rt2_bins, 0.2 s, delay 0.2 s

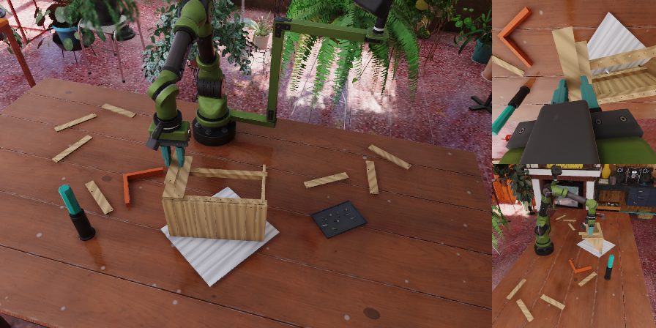R 394 25 214, 0 1 -100, -17 99 1, 26. Camera 1028 377 887, -70 -17 -70, -25 97 2

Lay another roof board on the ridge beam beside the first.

0 131 140 122 128 128 130 201
